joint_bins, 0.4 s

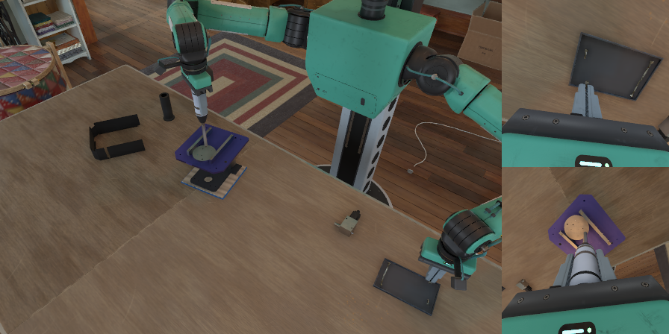R joints 105 48 -88 104 -76 100 77, 558 -239 289, -1 0 -100, -34 -94 0, 36. L joints 20 75 -25 109 77 -90 -141, 466 488 42, -2 -3 -100, 24 -97 2, 2. Torso joints 557. Base. Camera 1095 444 883, -52 -48 -70, -66 75 -2

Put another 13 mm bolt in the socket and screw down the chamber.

127 128 127 128 127 127 128 61 140 112 129 127 139 109 190 0 128 128 128 128
